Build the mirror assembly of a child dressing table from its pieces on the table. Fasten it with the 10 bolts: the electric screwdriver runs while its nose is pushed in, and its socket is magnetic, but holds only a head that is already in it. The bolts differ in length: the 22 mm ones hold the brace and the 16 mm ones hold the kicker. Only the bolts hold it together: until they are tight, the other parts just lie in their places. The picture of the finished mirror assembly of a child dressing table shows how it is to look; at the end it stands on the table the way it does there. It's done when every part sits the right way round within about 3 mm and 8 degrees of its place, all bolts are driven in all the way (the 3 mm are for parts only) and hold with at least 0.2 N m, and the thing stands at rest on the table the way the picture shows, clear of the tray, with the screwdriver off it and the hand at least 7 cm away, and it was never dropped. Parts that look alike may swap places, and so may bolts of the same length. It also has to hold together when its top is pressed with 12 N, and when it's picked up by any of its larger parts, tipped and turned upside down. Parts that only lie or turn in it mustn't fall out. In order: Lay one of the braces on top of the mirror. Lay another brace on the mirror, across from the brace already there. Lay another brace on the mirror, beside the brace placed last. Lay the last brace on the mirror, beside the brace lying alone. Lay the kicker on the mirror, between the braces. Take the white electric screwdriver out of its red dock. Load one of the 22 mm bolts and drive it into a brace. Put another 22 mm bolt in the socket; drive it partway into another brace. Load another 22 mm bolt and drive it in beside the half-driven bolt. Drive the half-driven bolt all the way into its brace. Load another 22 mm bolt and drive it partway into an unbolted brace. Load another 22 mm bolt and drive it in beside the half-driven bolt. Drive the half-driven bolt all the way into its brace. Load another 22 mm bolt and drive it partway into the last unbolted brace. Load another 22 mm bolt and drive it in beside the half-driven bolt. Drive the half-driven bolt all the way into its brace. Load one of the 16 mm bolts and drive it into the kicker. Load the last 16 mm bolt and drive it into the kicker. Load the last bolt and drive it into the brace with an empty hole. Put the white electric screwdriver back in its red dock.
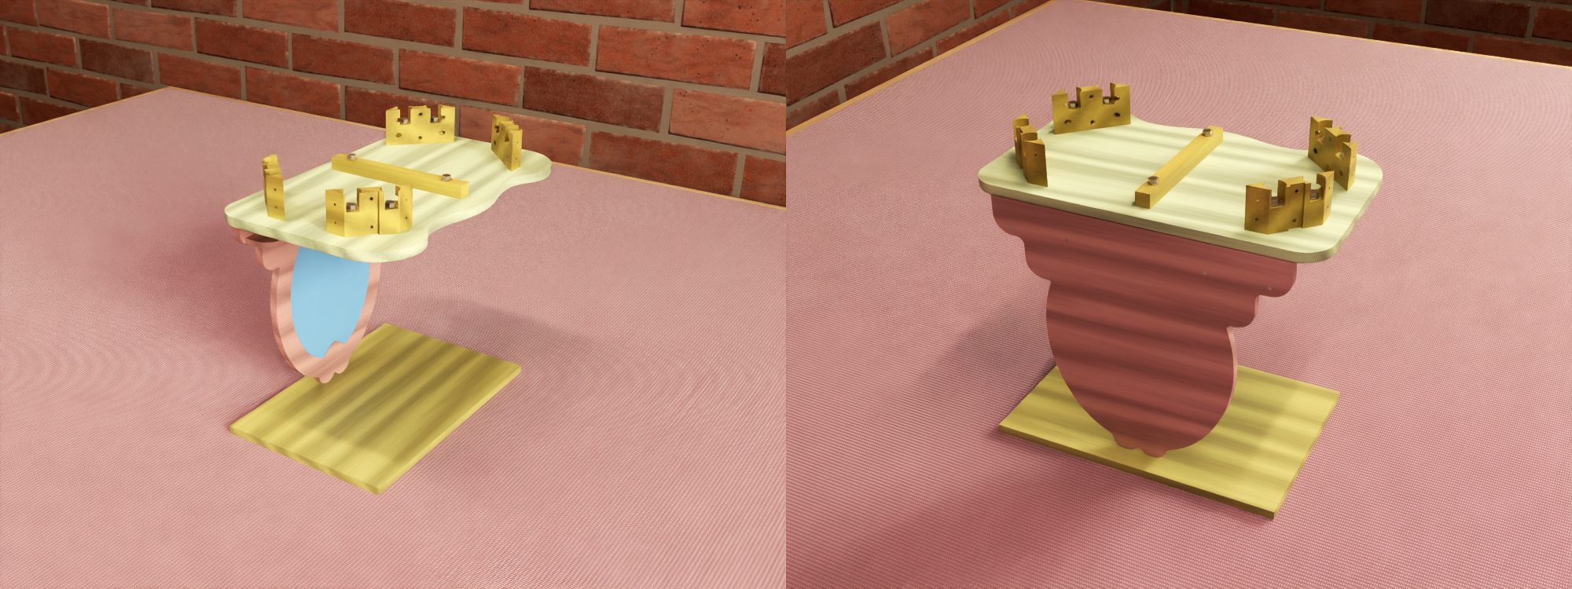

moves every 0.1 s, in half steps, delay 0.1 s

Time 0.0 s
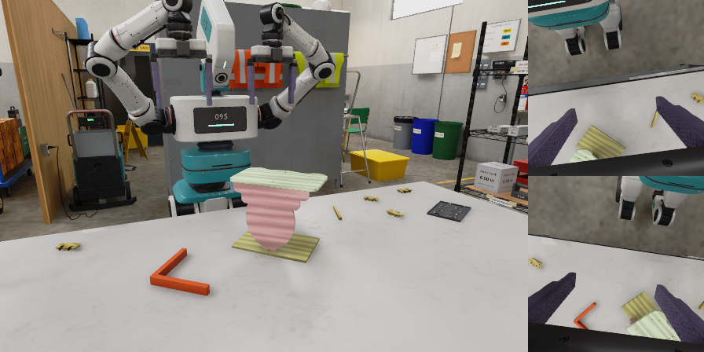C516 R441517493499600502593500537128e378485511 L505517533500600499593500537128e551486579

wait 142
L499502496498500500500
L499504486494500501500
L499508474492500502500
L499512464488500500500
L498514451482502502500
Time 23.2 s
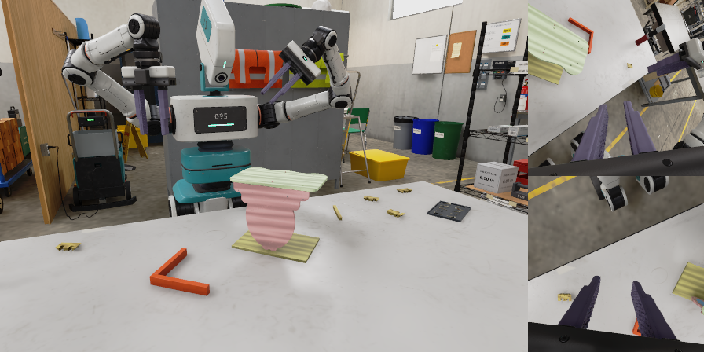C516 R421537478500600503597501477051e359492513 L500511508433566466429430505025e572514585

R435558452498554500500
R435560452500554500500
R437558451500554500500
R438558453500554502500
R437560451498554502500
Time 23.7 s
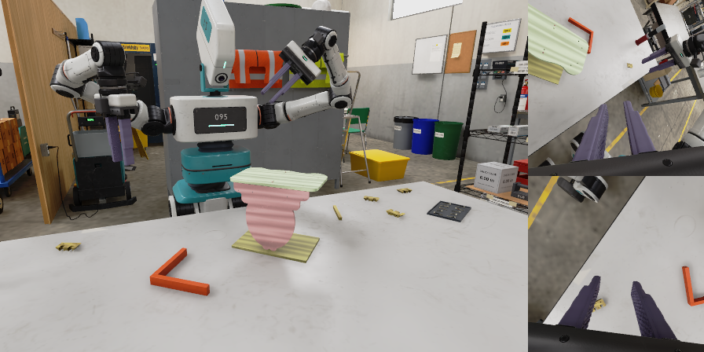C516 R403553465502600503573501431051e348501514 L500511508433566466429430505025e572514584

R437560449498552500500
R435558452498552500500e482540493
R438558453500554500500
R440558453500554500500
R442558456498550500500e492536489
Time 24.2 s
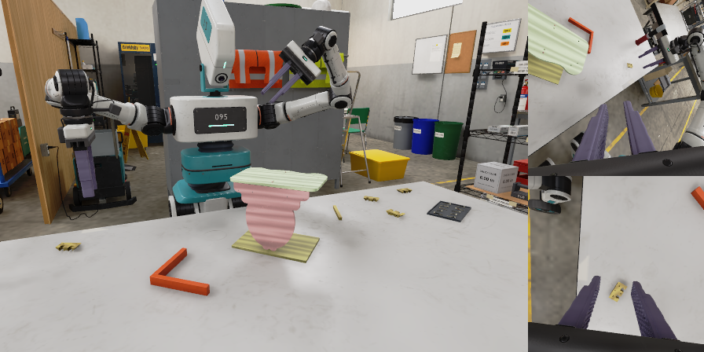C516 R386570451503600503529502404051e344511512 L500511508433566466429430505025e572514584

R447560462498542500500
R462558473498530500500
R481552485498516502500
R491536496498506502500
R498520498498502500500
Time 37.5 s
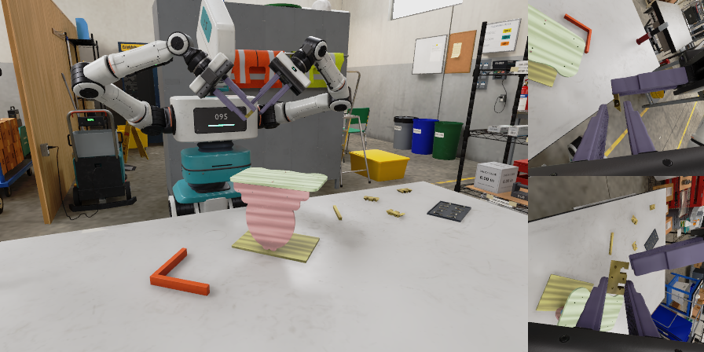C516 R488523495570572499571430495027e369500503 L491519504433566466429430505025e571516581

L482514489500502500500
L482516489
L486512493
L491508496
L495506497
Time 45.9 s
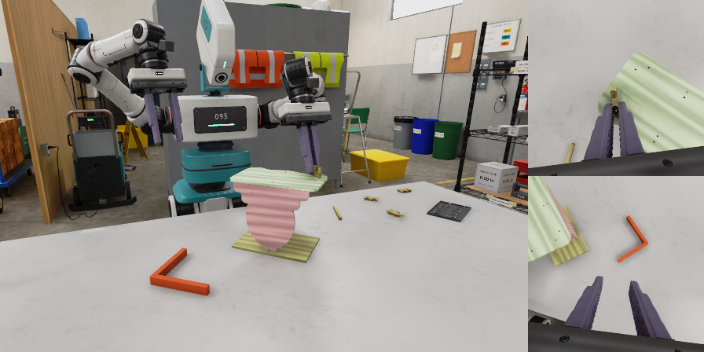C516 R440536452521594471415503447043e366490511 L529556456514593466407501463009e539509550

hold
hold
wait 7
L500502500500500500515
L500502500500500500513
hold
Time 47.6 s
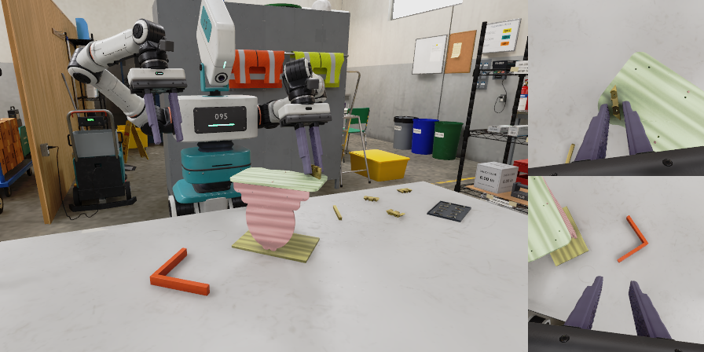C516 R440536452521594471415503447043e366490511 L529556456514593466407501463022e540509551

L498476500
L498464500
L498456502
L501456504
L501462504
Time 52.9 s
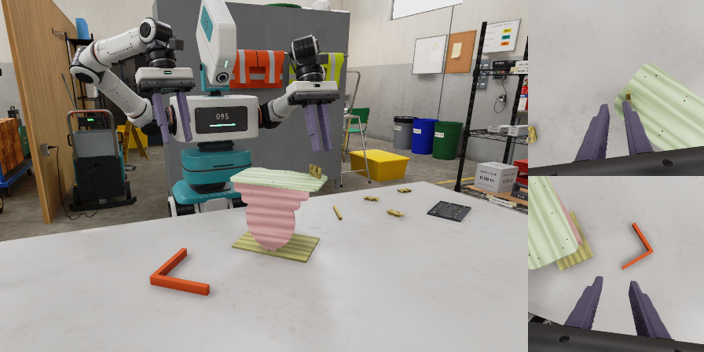C516 R451535449523593472419503442043e374489503 L539542459516593466409500458022e542504553

R554502506500490500500 L546502538502490500500 B543502559
R530500506500494500500 L523498524502494500500 B539502554
R500500500 L498498500500500500500 B530501542
R470498494500506498500 L477498478500506500500 B518501526
R444496487498512498500 L457496458500510500500
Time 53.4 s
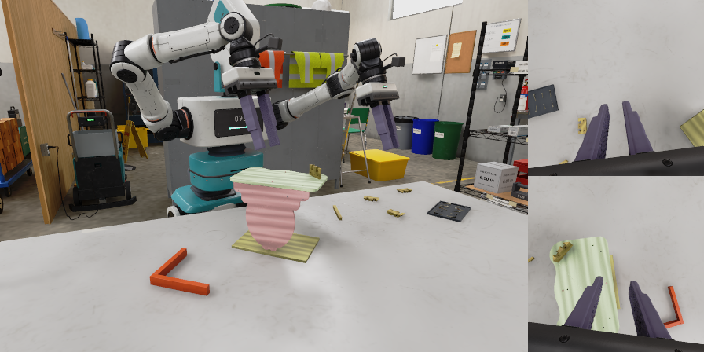C516 R503536437528594480438502422043e414489473 L585543471524593472424500435022e567503563

R436498484498512498500 L449498447500512500500
R447498488500510498500 L456498456500510498500
R470500492 L476500474500506498500
R489502496 L494500491
R498500498500502502500 L500500498
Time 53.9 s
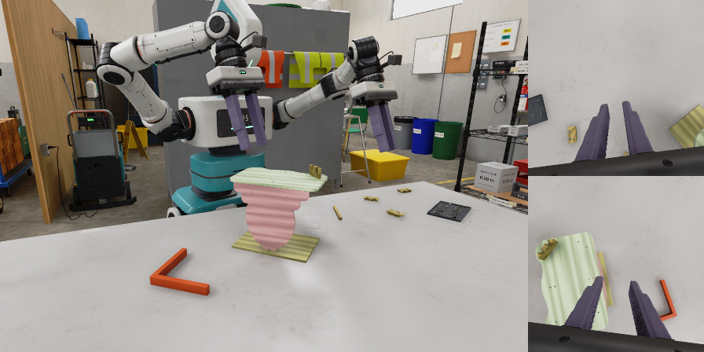C516 R493536434528593477432502427043e405490471 L577543462522593471420500440022e559504553

R500500500
hold
L500500500
hold
R500500500
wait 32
R500500500500500500483 L500500500500500500528
R501498504502500500500 L500502502
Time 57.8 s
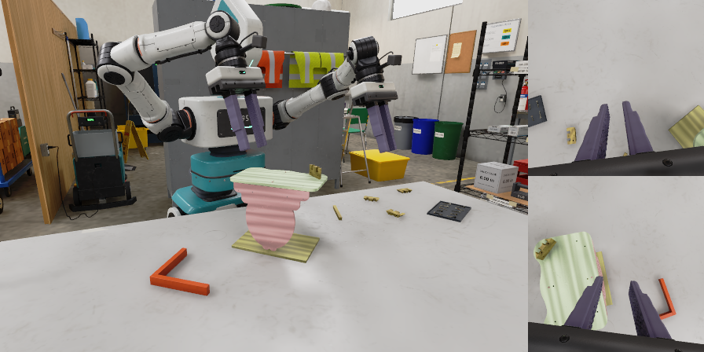C516 R493536433527594477432502427043e406490471 L577543461522593470420500441022e559504553

R505494513505498497500 L504508507502500502500
R513484534512496489500 L515522522505500503500
R522476557521492484500 L524538538507500507500
R530466580528488478500 L533550553512500510500
R534458591533488473500 L536558560515500511500
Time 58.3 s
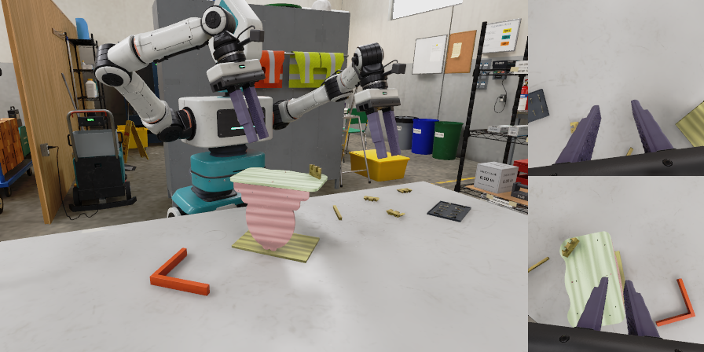C516 R496531443536593490436517425026e404491470 L580549467519595474420500441050e563506556

R533454595535486473500 L539562564515500511500
R533454595537486472500 L542562567515500511500
R533452595537486472500e486516493 L542560567516500511500
R533450593535486473500 L540560567516500511500
R529454582532488475500 L540562567515500511500
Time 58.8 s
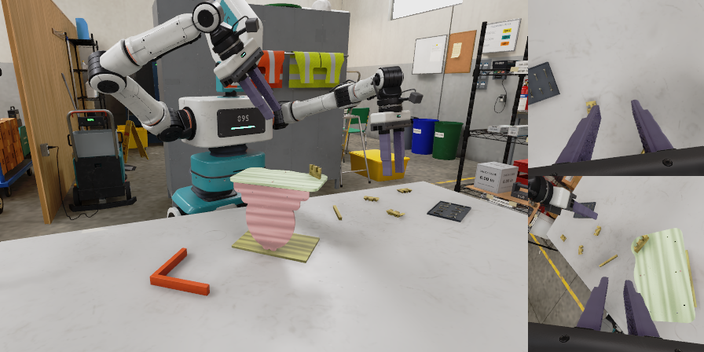C516 R505518469558577525455556431026e400495468 L592566485509599488420500441050e574513566

R524464567527490480500 L541562563514500509500
R514478542518494486500 L534564556514500509500
R506490519 L524562546512500508500
R501496506504498497500 L514556530507500505500
L507546515
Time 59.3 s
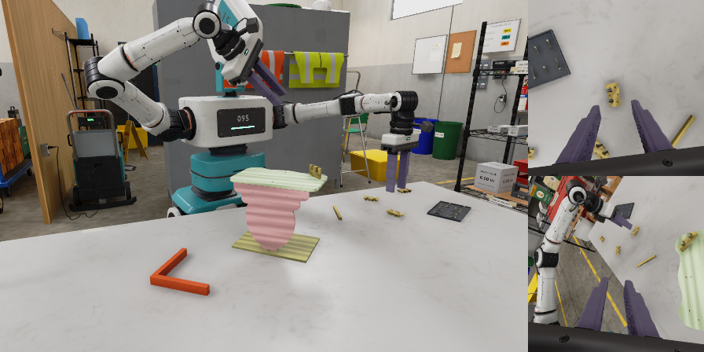C516 R509511481565564540467572439026e399499467 L600583500500600500420500441050e581522573

R500500498500500500500 L501528504
R500500500 L500512500
hold
hold
L500500500
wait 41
L500502500
L498512500
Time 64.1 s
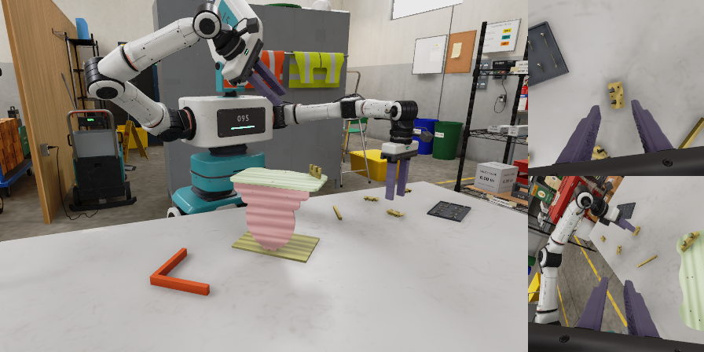C516 R509512481565564541467572439026e399499466 L601588501500600500419500441050e582525574

L496524503
L496532503
L496536503
L495536503
L496534501
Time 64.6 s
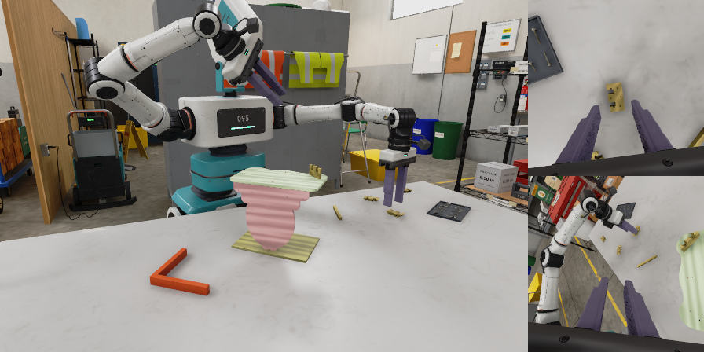C516 R509512481565564541467572439026e399499466 L600595502500600500419500441050e583528575

L500528500
L502522500
L500514500
hold
hold
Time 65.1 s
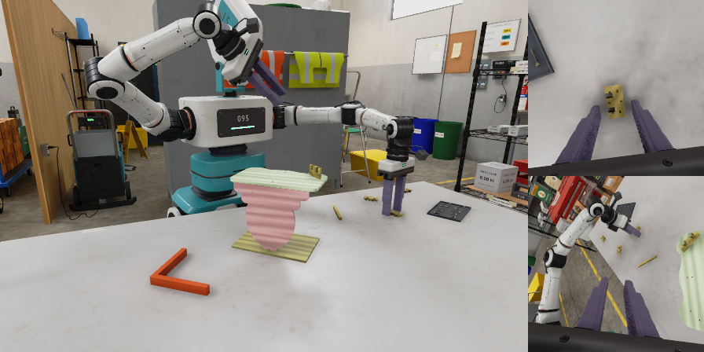C516 R509512481565564541467572439026e399499466 L600602502500600500420500441050e583531576

L500500500500500500460
L500500500500500500460
L500500500500500500460
L500500500500500500460
L502500500500500500490
L500500500500500500490
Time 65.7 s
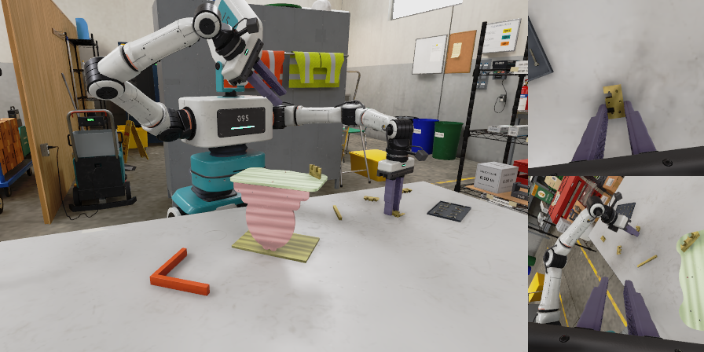C516 R509512481565564541467572439026e399499466 L599602502500600500419500441026e583531576

L500500500500500500490
L500500500
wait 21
L500498500
L500494500
L498484500500502500500
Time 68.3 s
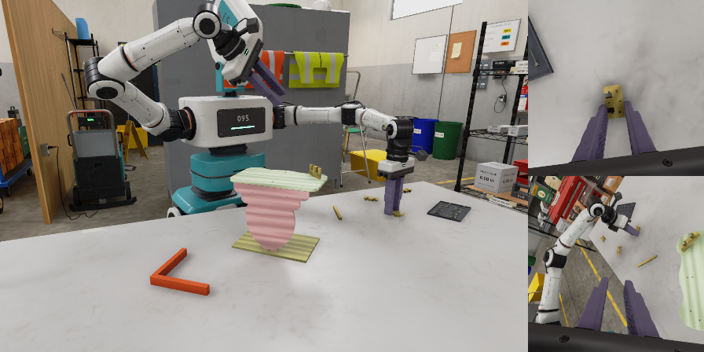C516 R509512481565564541467572439026e399499466 L600602502500600500420500441026e583531576

R500498500 L494464499500506498500
L485448497497514496500
L475440495492526491500
L464440493489540488500
L457444488487550484500e506468531
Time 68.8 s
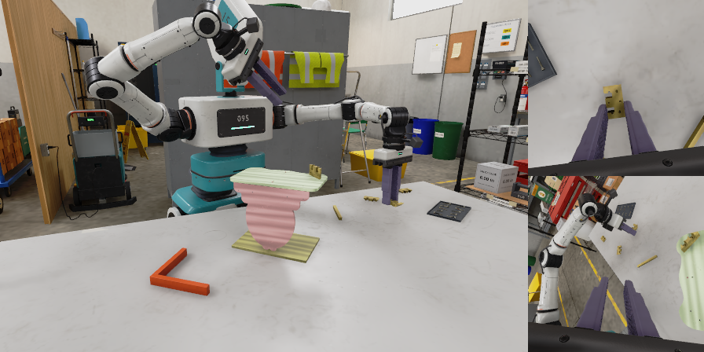C516 R509511481565564541467572439026e399499466 L596591501504600497413502450026e584526578

R500500498 L450448485487554484500
L448448484485556485500
L445446482484556483500
L446444484484556483500
L446444484484556483500
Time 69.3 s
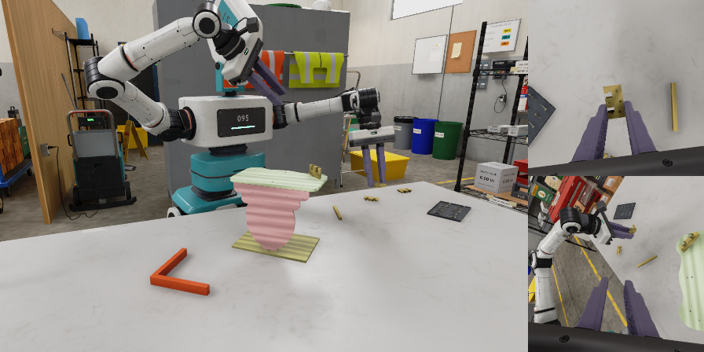C516 R509511481565564541467572439026e399499466 L583576498514597479401514498026e585519587

L445446482487556484500
L444446483487554484500
L442446485484554483500
L442446487484556483500e500486518
L442446487484556483500
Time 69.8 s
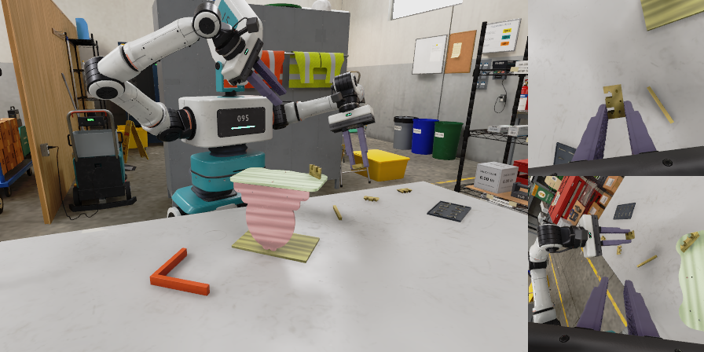C516 R509511481565564541467572439026e399499466 L567561494513589457417534545026e585516591

L442448487485556485500
L444446487485556485500
L442446487484556483500
L440448487484556481500
L438448488486556482500
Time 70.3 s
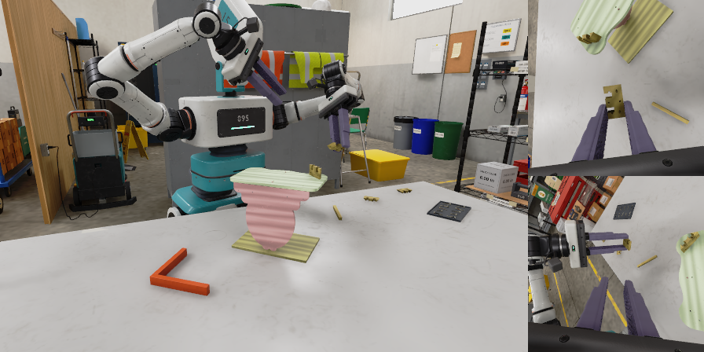C516 R509511481565564541467572439026e399499466 L552546491500581441458554573026e585514594

L438446488486556482500
R502500502 L439446490484556483500
R507504505 L439446492484556483500e495494483
R512512508 L444450493485554485500
R521522512 L449456492487546486500
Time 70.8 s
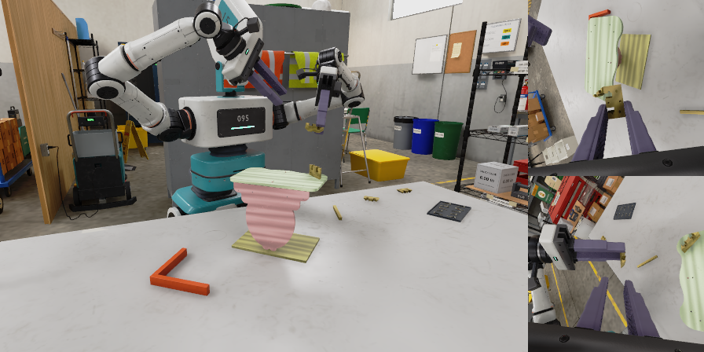C516 R510511482565564541467572439026e399499466 L536532488480574435509567574026e584513590

R527528515 L462468493490534490500
R530528516 L479482496495520493500
R523524514e510496500 L492492500498510498500
R512514510
R503504504
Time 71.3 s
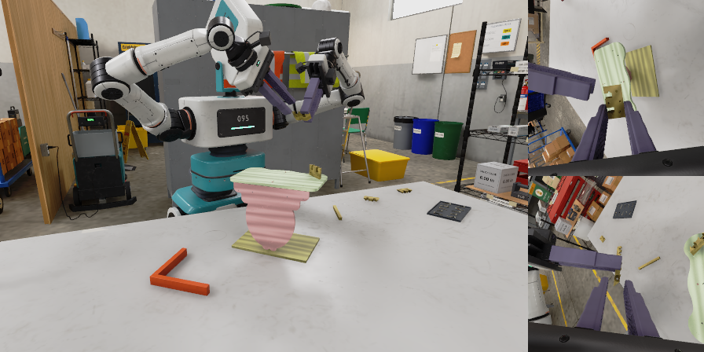C516 R517518485565564541467572439026e403499466 L527524486468571437534570562026e582512585

hold
R500500500
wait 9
R502504502
R507508503498500500500
R512512508496500501500
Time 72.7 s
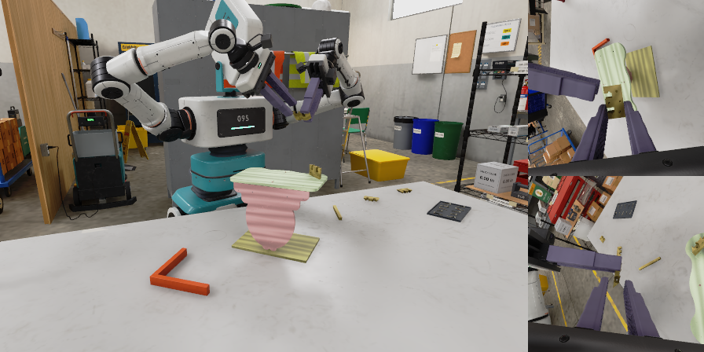C516 R517519486565564541467572439026e403499466 L527524486468571437534571562026e583512585

R516516511
R516516511498500500500
R514514507
R509510504
R504506501
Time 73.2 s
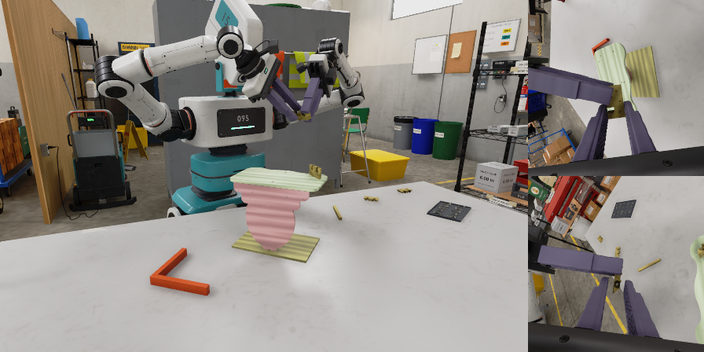C516 R521523489565565539467571438026e406498466 L527524486468571437534571562026e583512585

hold
hold
R500498500500500500474
hold
hold
hold
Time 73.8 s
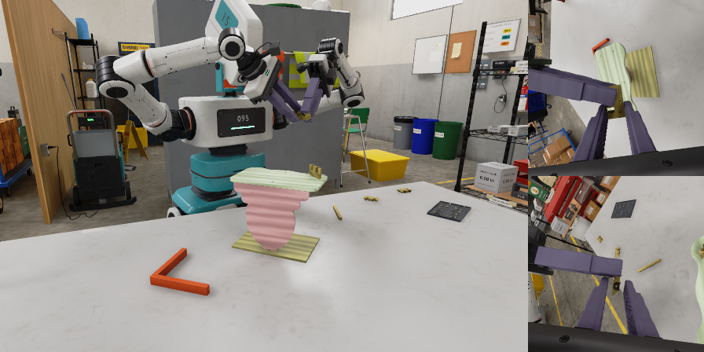C516 R522524489565565539467571438026e406498465 L527524486468571437534571562026e583512585

R500500502
hold
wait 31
L500500498500500498516
hold
hold
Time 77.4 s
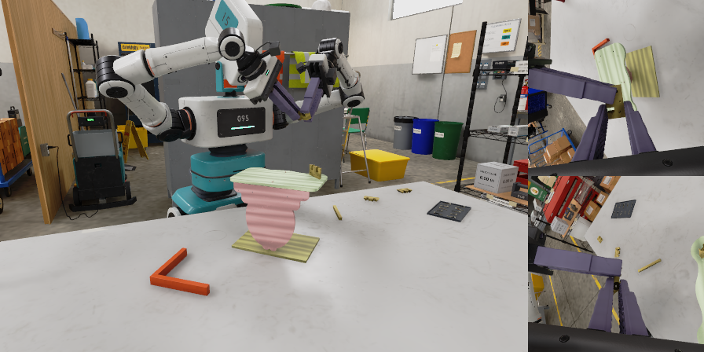C516 R522524489565565539467571438009e406498465 L528524487468571437534571562026e583512585

hold
hold
L500500502
L501498504500500500507
L504488509
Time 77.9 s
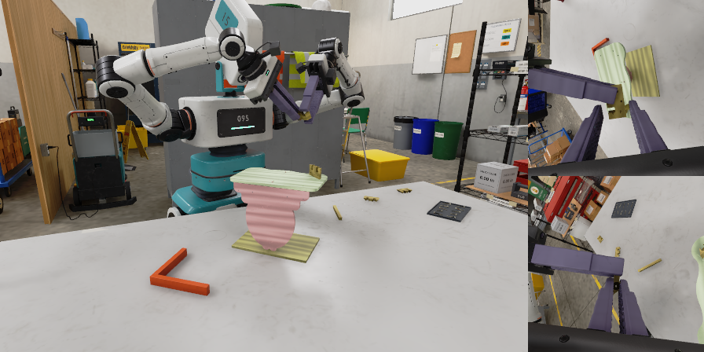C516 R522524489565565539467571438009e406498465 L527524486468571437535570562042e582512585

R500502498 L510478518
R492506489497506505500 L516474527502500500500
R480514480492512510500 L523476534504500499500
R460524463483520518500 L536498538507500496500
R442534446477530527500 L550528537513500493500e508504531
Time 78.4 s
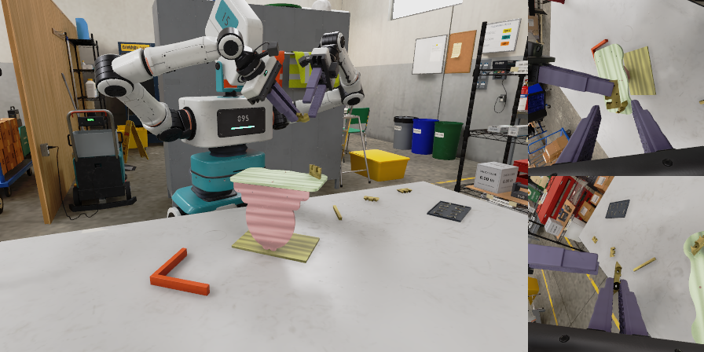C516 R520525487564569535462568437009e405497466 L531519492468572438535570563049e583511589

R430540434472536532500 L562552536516500491500
R423542430470538535500e474460536 L569566539520500490500
R420544428471538536500 L569572539522500489500
R421544430471538536500 L569568537520500488500
R424542434470538535500e505480515 L569566537520498488500
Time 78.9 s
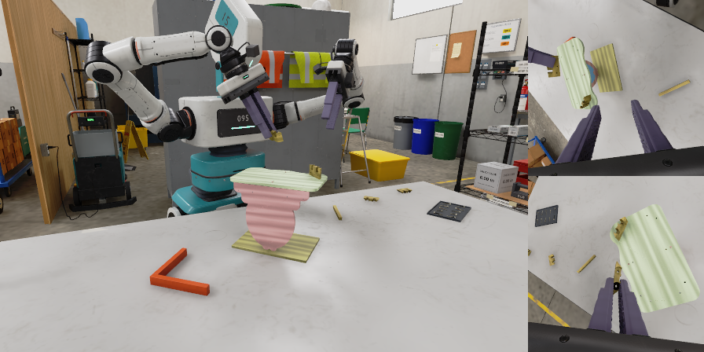C516 R501536470546589497427536443009e397488474 L547532503474583450540556573049e586515597

R428538437472536532500 L569568537522498487500
R445536450479528527500e515500495 L569570537522500487500
R465532470485518517500 L569570541522500489500
R483526485491508508500 L569568541522500489500
R493514497 L565566542520500488500
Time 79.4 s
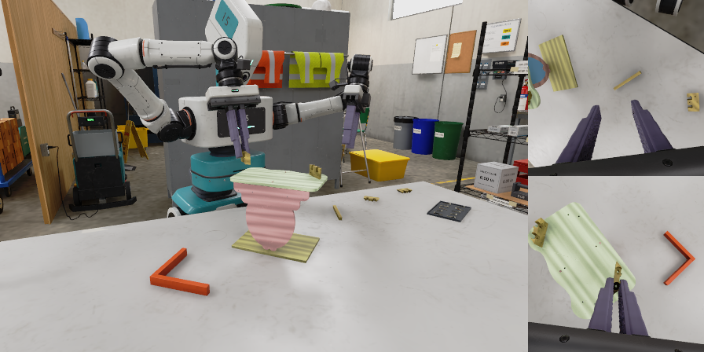C516 R484547455517593467408504462009e398486475 L566551514484593468545536582049e588520602

L565566540520500488500
L569566541520500488500e502510512
L569566541520500488500
L567566542520500488500
L562566536520500490500
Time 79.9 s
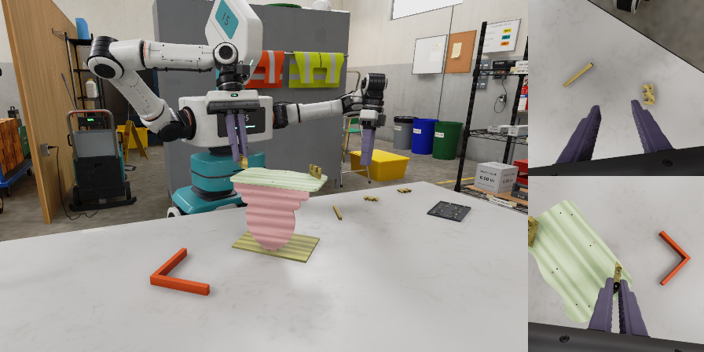C516 R483548455516593466407502463009e398486475 L585569525494599486548515587049e589525605

L553564530516498491500
L536558519511500492500
R500500500 L520550510505500495500
L509534502
L502518500
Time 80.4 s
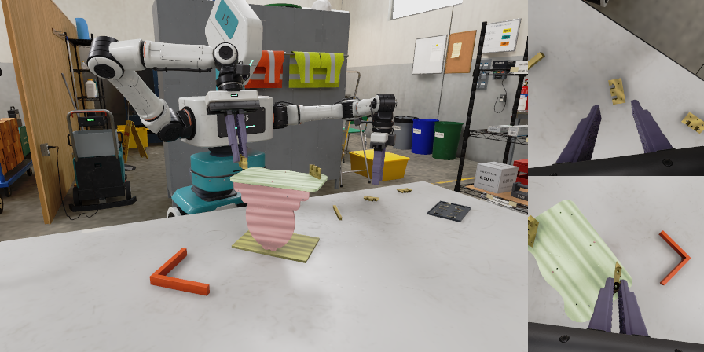C516 R483548455516593466407503463009e398486475 L597586532501600499548500588049e589530606

L500506498
hold
hold
hold
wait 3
L500500500502500500500
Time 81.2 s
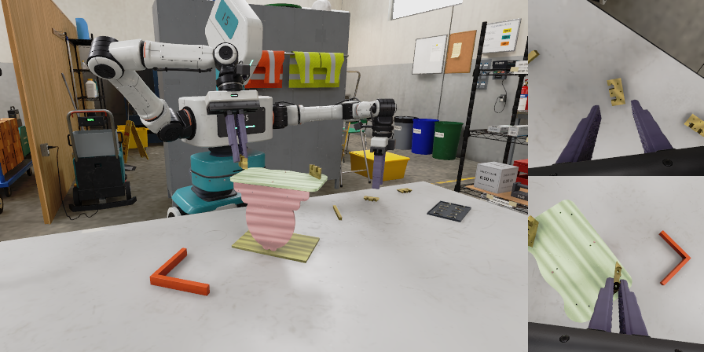C516 R483548455516593466407503463009e398486475 L597588532501600499548500588049e589530606

hold
L500500500500500500500
hold
hold
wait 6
R500506500
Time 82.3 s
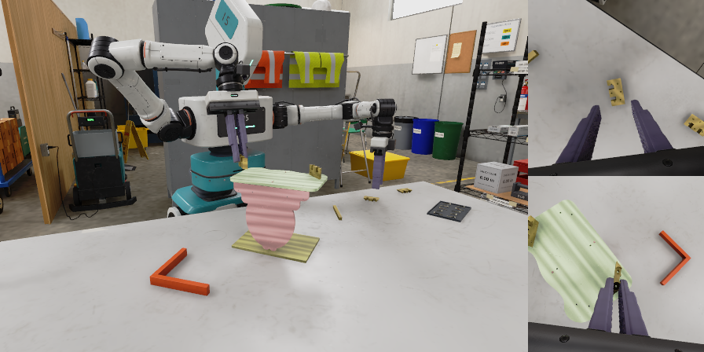C516 R483548455516593466407503463009e398486475 L597588532501600500548500588049e589530605

R500514500
R500522500
R500526500
R500522500
R498514500
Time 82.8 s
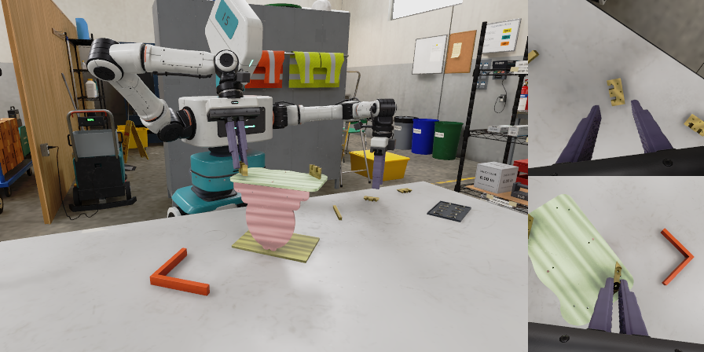C516 R483553455516593466407502463009e399488474 L597588532501600500548500588049e589530605

R500508500
R500508500
R500506500
R500506500
R500506500502500502500
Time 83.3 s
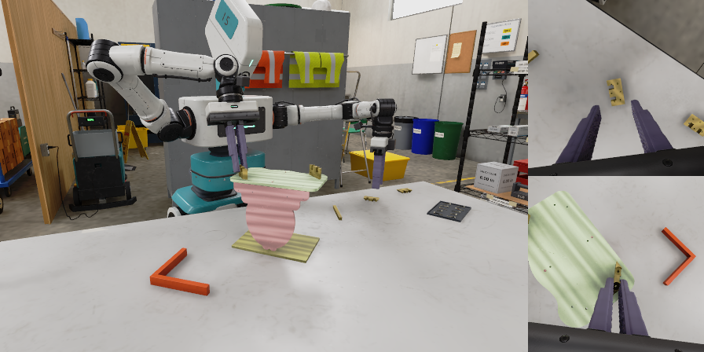C516 R483555455516592465407503463009e398488473 L597588532501600500548500588049e589530605

hold
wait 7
R500506500502500502515
R500506500502500502513
hold
R500504500500500500500
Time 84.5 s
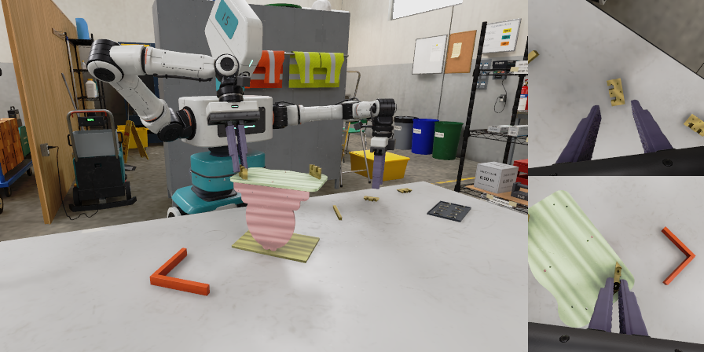C516 R483555455516593466407502463017e399488473 L597588532501600500548500588049e589530605

hold
R500498500
R500496500
R500486500
R500476500
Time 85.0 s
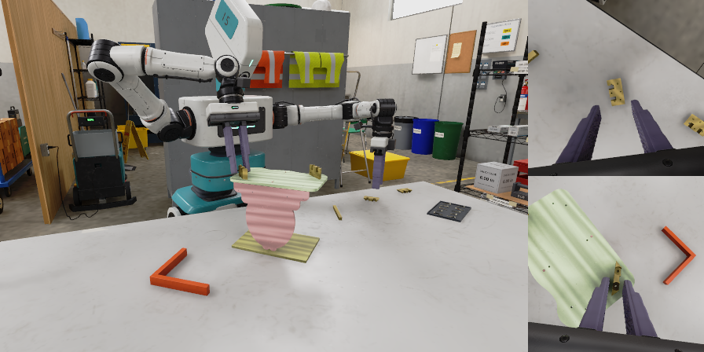C516 R483556455516593466407502463022e399488473 L597588532501600500548500588049e589530605

R500464500
R498458502
R497458505
R497462505
R498476502
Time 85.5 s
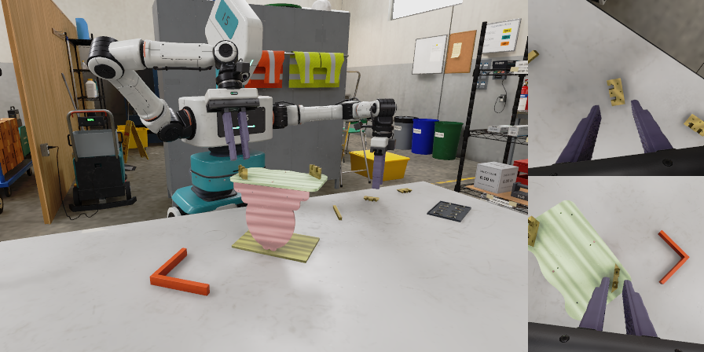C516 R483546455516593466407502463022e398486475 L597588532501600500548500588049e589530605

R500490502
hold
hold
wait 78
L500502500
L500506500
